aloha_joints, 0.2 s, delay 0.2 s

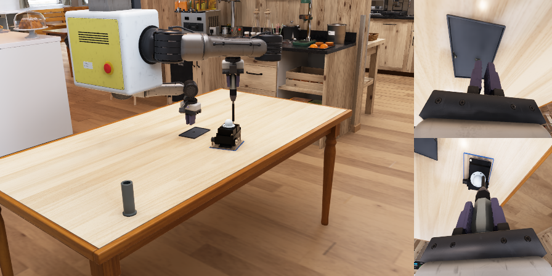R joints 84 37 -92 99 84 -85 -152, 537 -159 291, 2 1 -100, 57 -82 0, 30. L joints 43 17 -61 75 40 -90 50, 546 105 63, 3 7 -100, -6 100 7, 9. Torso joints 428. Base. Camera -1072 -1215 733, 75 57 -34, 59 -80 -3
[0.758, 0.288, -1.061, 1.301, 0.704, -1.563, 0.880, 0.10, 1.468, 0.644, -1.600, 1.729, 1.465, -1.477, -2.652, 0.32, 0.428, 0.000, 0.000, 0.000]

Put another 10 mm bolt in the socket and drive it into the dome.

[0.697, 0.225, -0.907, 1.247, 0.589, -1.626, 1.537, 0.10, 1.468, 0.645, -1.600, 1.730, 1.465, -1.478, -2.652, 0.00, 0.428, 0.000, 0.000, 0.000]
